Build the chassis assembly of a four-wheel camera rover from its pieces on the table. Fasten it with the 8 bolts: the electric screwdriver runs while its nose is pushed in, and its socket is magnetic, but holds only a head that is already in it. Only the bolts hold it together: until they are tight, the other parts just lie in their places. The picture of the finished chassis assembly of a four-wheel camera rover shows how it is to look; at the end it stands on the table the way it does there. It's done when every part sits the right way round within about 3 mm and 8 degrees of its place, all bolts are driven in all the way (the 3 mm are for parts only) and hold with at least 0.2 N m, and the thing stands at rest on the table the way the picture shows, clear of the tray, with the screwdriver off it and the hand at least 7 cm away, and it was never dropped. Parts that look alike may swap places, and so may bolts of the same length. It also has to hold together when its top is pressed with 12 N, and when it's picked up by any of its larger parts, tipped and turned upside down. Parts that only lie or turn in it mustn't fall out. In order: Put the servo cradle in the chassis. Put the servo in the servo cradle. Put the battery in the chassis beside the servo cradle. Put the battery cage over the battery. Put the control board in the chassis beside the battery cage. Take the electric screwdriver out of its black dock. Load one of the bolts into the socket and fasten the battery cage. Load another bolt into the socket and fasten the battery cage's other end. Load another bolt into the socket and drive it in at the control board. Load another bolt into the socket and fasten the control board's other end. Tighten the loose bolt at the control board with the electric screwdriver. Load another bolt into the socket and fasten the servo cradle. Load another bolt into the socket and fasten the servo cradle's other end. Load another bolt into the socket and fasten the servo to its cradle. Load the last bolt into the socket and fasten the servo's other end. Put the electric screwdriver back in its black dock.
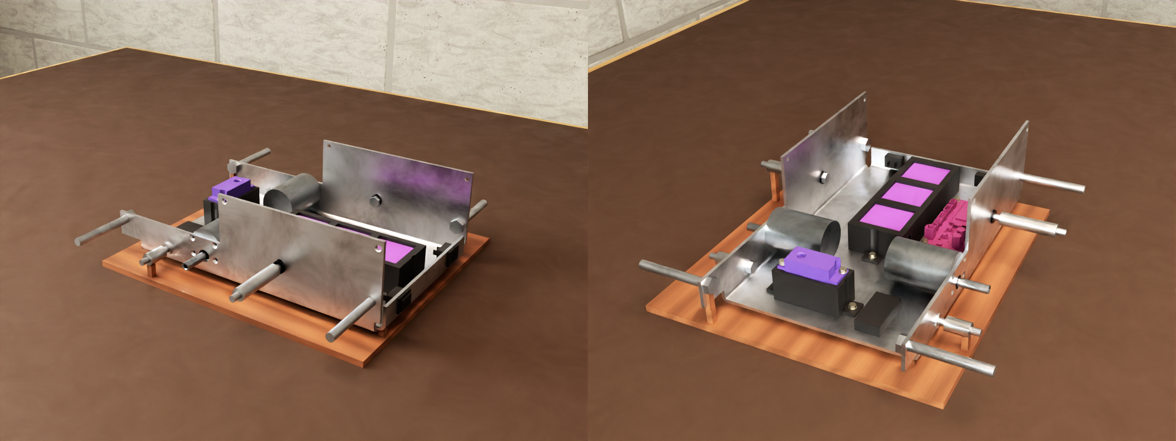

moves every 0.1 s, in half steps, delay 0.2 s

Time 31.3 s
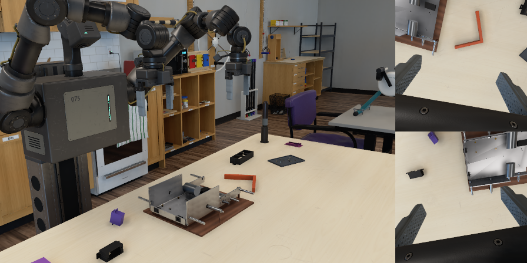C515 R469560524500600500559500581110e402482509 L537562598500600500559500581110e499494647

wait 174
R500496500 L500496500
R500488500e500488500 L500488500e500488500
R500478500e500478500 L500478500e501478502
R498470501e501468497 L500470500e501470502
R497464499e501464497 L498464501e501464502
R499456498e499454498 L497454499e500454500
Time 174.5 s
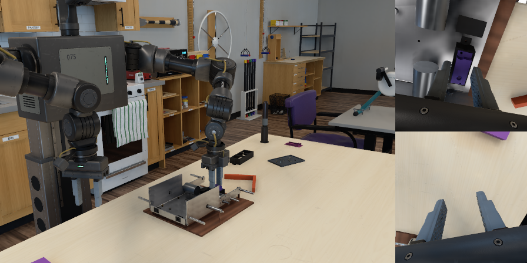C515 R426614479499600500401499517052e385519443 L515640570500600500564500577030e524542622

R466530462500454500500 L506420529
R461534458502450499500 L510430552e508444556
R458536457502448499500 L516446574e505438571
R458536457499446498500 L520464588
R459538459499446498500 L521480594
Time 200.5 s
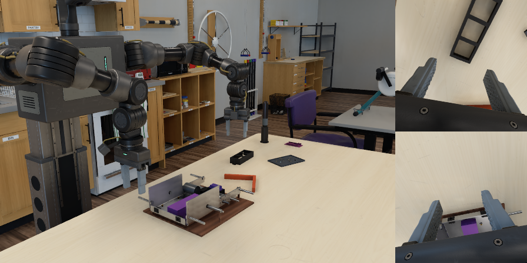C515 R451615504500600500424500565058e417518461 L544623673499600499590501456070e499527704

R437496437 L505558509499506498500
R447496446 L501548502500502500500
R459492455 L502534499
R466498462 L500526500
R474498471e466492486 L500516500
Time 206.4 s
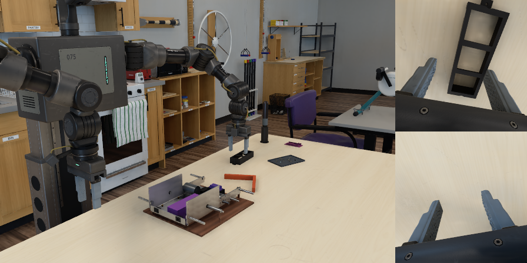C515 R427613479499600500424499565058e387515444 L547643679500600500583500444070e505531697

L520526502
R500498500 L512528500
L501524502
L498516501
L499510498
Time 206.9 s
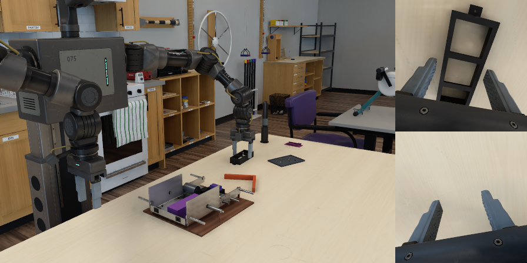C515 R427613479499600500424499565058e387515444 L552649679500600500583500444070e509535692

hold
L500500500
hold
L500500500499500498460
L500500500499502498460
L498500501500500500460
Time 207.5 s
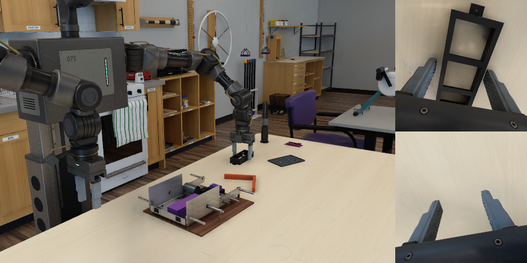C515 R427613479499600500424499565058e387515444 L551651679500600500583500444070e509537691

L500498500500500500460
L500500500500500500460
L500500500500500500490
L500500500500500500490
L500500500500500500490
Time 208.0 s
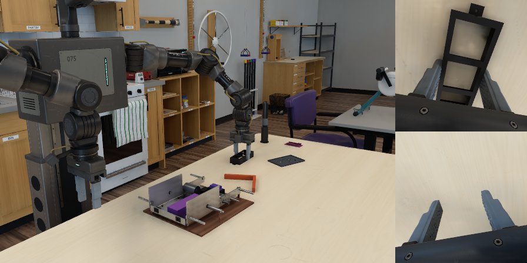C515 R427613479499600500424499565058e387515444 L551651679500600499583499444051e509537692

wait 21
L500494500
L500482500
L499464498
L498446497
L499428494
L496414489
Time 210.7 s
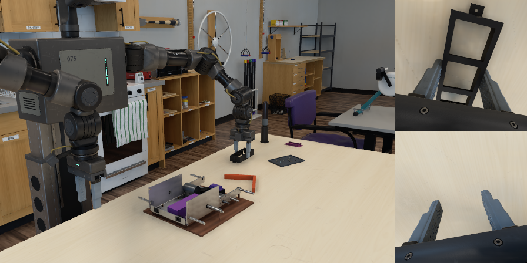C515 R427613479499600500424499565058e387515444 L551649679500600500583499444051e508535694

L492406479
L492406463501502502500
L490422445502502503500
L486450422
L483474405502502503500
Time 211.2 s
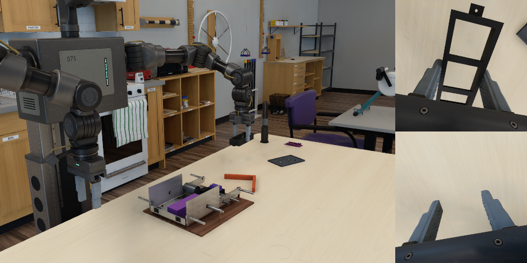C515 R427613480499600500424499565058e387515444 L550625674501600499583499444051e502529701

L482488399
L481494397499502503500
L474498399499502503500
L471500396499502503500e540490439
L469500397499502503500
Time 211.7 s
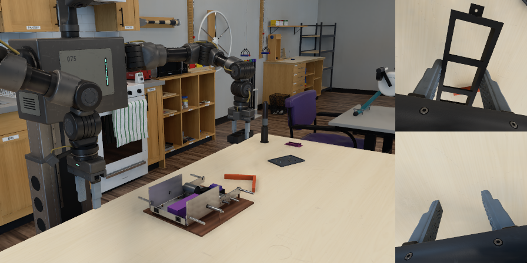C515 R427613479499600500424499565058e387515444 L546617651499600501582502442051e509526692

L469500397499504503500
L466502399e535498426
Re495504499 L462502401501502502500
L461504400499502503500e530498417
L460504403
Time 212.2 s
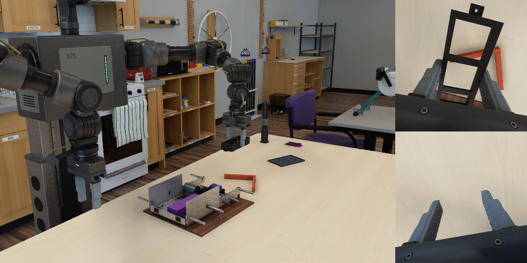C515 R427613479499600500424499565058e388514444 L537617624497600502580503441051e519525674

L462498401501502502500
L456504407501504502500e518502410
L454498407499504503500e513490408
Re494504501 L447498408
L446498409501502502500e505498406
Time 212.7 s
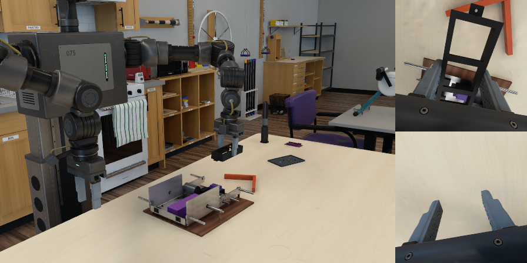C515 R427613479499600500424499565058e388515444 L527618598495600503579505439051e526525651

L445498412501502502500
L446492409499502503500e492480400
L442496411499502503500
L441498417501502502500e482492404
L436502417501502502500
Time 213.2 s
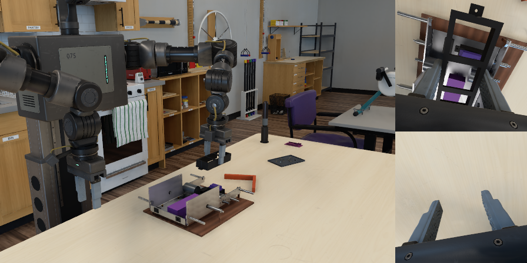C515 R427613479499600500424499565058e387515443 L512618573493600503578507437051e526523625

L435500415501504502500
L437510419
L445534431499502503500
L460550449e472536442
L481560476
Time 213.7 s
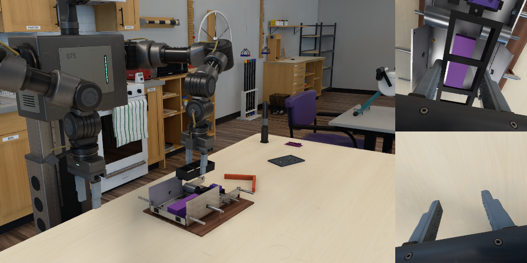C515 R427613479499600500424499565058e387516443 L495619551492600504576509436051e519524600

L495562496
L499556505
L500540504
L501528502
L500518500e500520500
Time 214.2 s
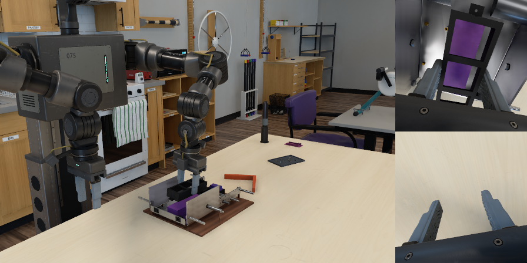C515 R427613479499600500424499565058e387516443 L490634544491599504576510435051e515535591

Re498494501 L500508500
hold
hold
R498500501500500500500 L501500502
hold
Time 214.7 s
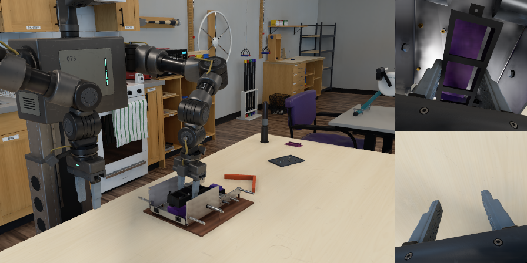C515 R427613479499600500424499565058e387515444 L490638544491600504576509435051e514539592

hold
hold
hold
hold
hold
hold
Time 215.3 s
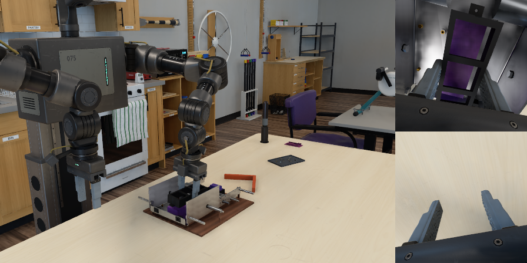C515 R427613479500600500424499565058e387515444 L490638545491600504576509435051e514539592

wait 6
L500502500
L499506503
L499510503
L500512500
L500510500
L500508500
R500500500 L497506499
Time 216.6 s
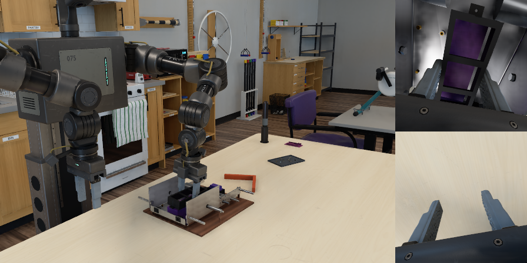C515 R427613479500600500424499565058e387515444 L490640545491600504576509435051e514540592

L496502500
L493500500
L493500500503500501500
L493502500501500497500
L495502499496500493500
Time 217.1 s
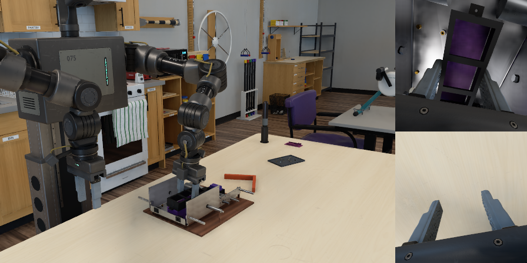C515 R427613479500600500424500565058e387515444 L489641545491600504576509435051e514541591

L493502500492500491500
L494502501492500491500
L496504500493500492500
L500504500499500494500
L500502500502500496500
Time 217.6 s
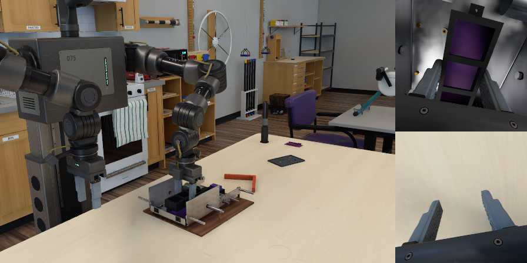C515 R427613479500600500424500565058e387515444 L488642545498600500576501435051e514542591

L500502500
L500502500
L500506500
L500508500
L500510500
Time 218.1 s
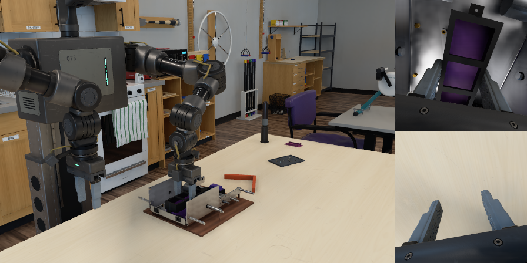C515 R427613479500600500424499565058e387515444 L488643545500600500576500435051e513543590

L500510500
L500510500
L500510500499498498500
L499510498
L499508498
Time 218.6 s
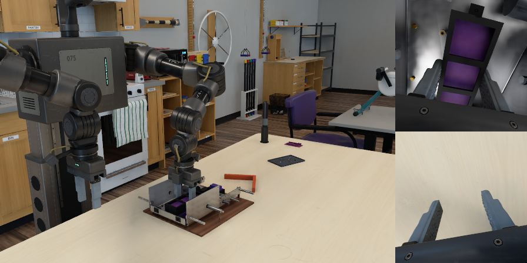C515 R427613479500600500424500565058e387515444 L488645545500600500576500435051e513544590

L500508500
L500506500
hold
hold
hold
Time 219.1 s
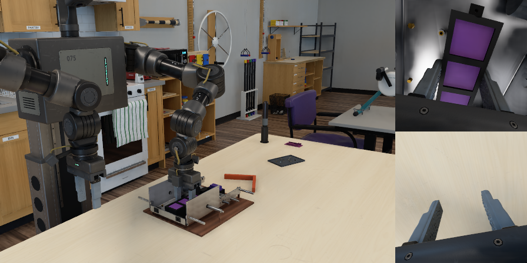C515 R427613479500600500424500565058e387515444 L488647544501600500577499436051e512546590

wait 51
L500502500500500500514
L500502500500500500510
hold
hold
L501492502
L498480501
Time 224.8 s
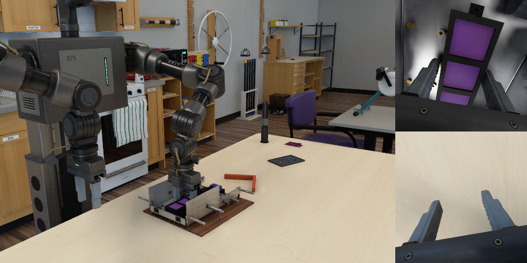C515 R427613479499600500424499565058e387515444 L488648544500600500577499436061e512546590

L500460500
L500442500
L500426500
L500408500e510430501
L500398500
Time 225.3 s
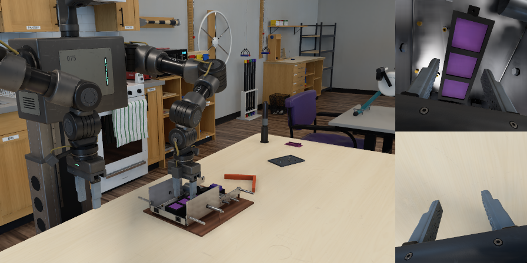C515 R427613479500600500424499565058e387515444 L488640544501600500577499436061e514541591

L497396499e503410501
L498400501e496402500
L499404503
L499414503e488414507
L501420497
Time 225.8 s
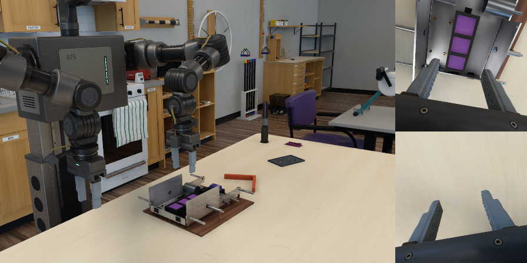C515 R427613479499600500424499565058e387515444 L488612544501600499577499436061e515519592

L499438498
L499448498e491458505
L500462500
L500474500
L500486500
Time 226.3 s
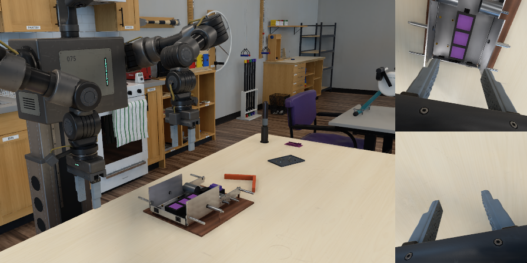C515 R427613479500600500424500565058e387515444 L487594544501600499577499436061e513502594

hold
hold
L500500500
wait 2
R500494500 L500494500
R500482500 L500482500
R500468500e500466500 L500468500e499466498
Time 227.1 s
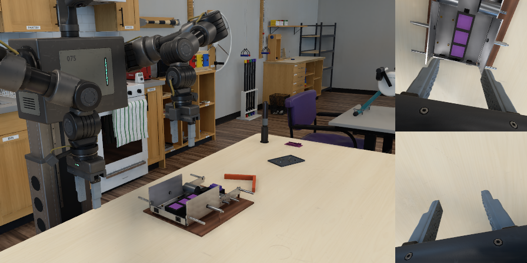C515 R427613479500600500424500565058e387515444 L487591544501600500577499436061e512499595

R500454500e503452501 L499454503e500450496
R499444503e504444500 L498444501e501442495
R499440503e503440498 L498440501e504438495
R500434500e503432498 L500434500e504432495
R500432500e502430496 L501432502e506428494
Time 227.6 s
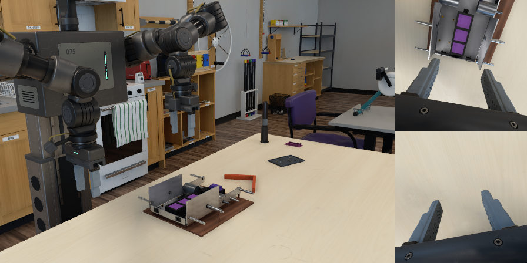C515 R427603479500600500424500565058e386506444 L487582544501600500577499436061e512490595

R500432500e504432495 L501432502e509428492
R498436501e506436494 L500436500e512434488
R498444501e505442492 L500442500e513438487
R500454500e507454491 L500454500e515448486
R502464499e507464491 L500466500e517458485
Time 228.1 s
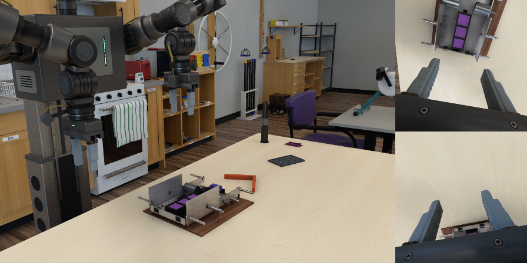C515 R427585480499600500424500565058e386488445 L487564544501600500577499436061e510473596

R501480497e507478491 L500480500e515472486
Le513486487
hold
hold
R501498502 L501500502
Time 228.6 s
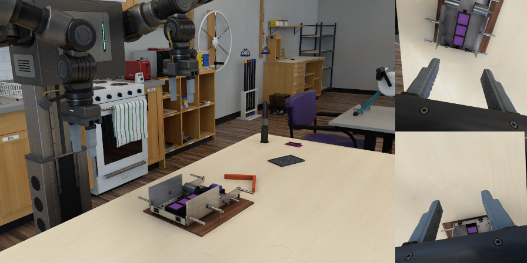C515 R427578479499600500424499565058e387480444 L487556544501600500577499436061e511464595

hold
hold
R498498501 B500500502
R504500502 L502498503 B499500507
R513500506500498500500 L505498513500498500500 B498500515
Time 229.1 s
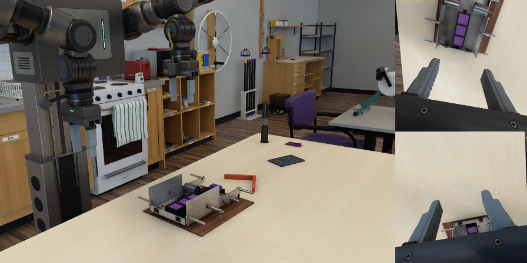C515 R427578479499600500424500565058e387479444 L488556544501600500577499436061e512464595

R521498511500494500500 L509500523500494500500 B497500522
R525496515500492500500 L512500528500492500500 B496500529
R526498517500494500500 L510500529500494500500 B494500536
R524500516500494500500 L507498528500494500500 B493500542
R523500514500494500500 L506498526500494500500 B493500549
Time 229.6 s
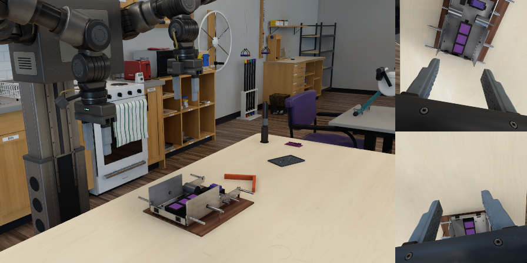C515 R437578485500600500418499558058e399479447 L491556555501600500583499444061e512464608

R521498515499494498500 L504498526500494500500 B493500554
R519498516499494498500 L505500525500494500500 B491500559
R517498518500494500500 L504500523500496500500 B490499564
R515498517 L500500523500496500500 B490499569
R512498516500496500500 L498498520500496500500 B490499572
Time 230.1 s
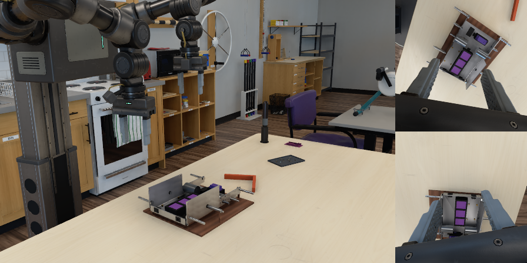C515 R459578505500600500407500536058e429480460 L494556586501600500594499465061e505464642

R508500514500496500500 L498498515500496500500 B489499576
R507500512500496500500 L497498514500496500500 B488499577
R505498509 L496500512 B488499580
R502498508499498498500 L496500509500498500500 B488499582
R502498508 L496498509500498500500 B488499583
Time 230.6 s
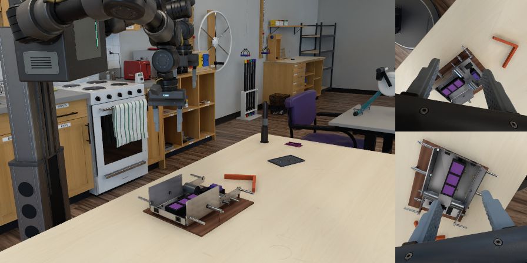C515 R477578535499600500400499508058e462480487 L487556622500600500600500493061e480465683

R501500506500498500500 L497498507 B487499583
R500500504 B488499583
B488499582
R498498497 L500500496 B488499581
R498498492 L501500495 B489499577
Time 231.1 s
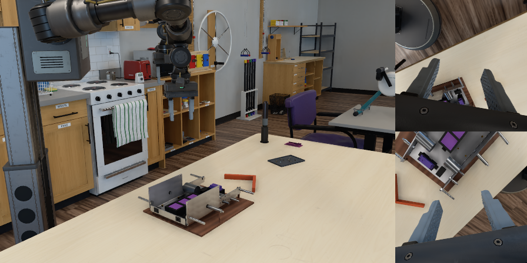C515 R485578577499600500404499472058e486480523 L463556663500600500596500529061e441465715

R500500488500502500500 L504498491 B489499575
R502500487 L507498491500502500500 B489499571
R501500486500504500500 L508500490500504500500 B490499567
R501500483502504499500 L510500489500504500500e512492486 B491499562
R503500482502504499500 L513500487500504500500 B492499557
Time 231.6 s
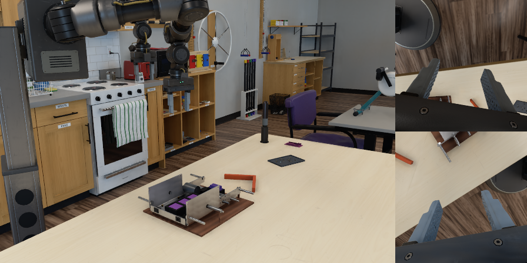C515 R481578610499600499416499446058e497480558 L435556686500600500583500555061e399465729

R504500479500504500500 L517498485500504500500 B493499552
R506500478500504500500 L520500486500504500500 B493499547
R507500477500506500500 L519500489500506500500 B494499539
R508500474500506500500e504494479 L520500486500506500500 B495500533
R510500473500506500500 L521498485500506500500 B496500526
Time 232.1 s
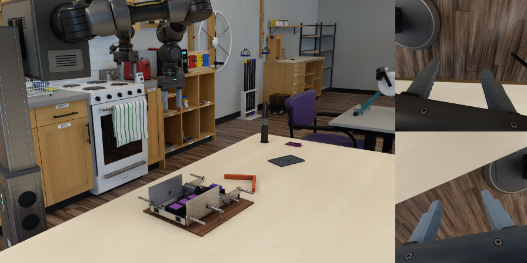C515 R473578629500600500427500432058e499480582 L415556696500600500572500569061e370464730

R510500473500506500500 L524500486501506502500 B497500520
R510500473500506500500 L524500486501506502500 B498500513
R510500473500506500500 L524500486500506500500
R508500474500506500500 L525500487502506499500 B503500501
R507500477498506501500 L519500489502506499500 B507500500
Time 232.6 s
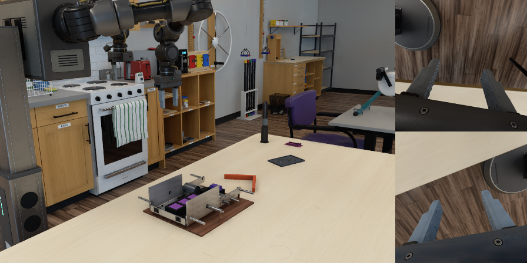C515 R470578632500600500429500429058e500479588 L409556697499600500570500572061e362464726

R506502487 L513500495 B512500500
L507502500 B517500500
R501502502500500500500 B523500500
B528500501
R502500503 B532500501
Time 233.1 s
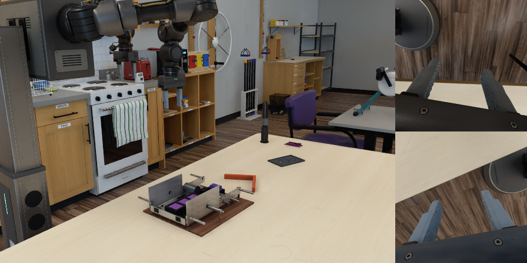C515 R474578630500600500427500432058e505480587 L417556697500600501572499569061e369464728

L501500502 B537500501
R501500502 B541500501
B545500501
B550500500
R501502502 B553500500
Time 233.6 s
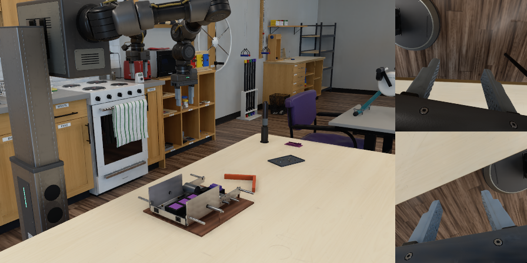C515 R486577642500600500427500432058e518480600 L428556710500600501572499569061e382464741

B557500500
B559500500
B562500499
R502500499 L502500499 B565500499
R502500499 B567500499
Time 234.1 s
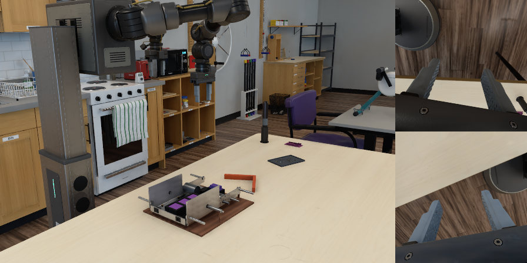C515 R507578666500600500427500432058e538480622 L450556733500600501572499569061e402464763

R501500502 L500500500 B569500500
B569500500
B570500499
R499498498 L500500500 B570500499
B571500500
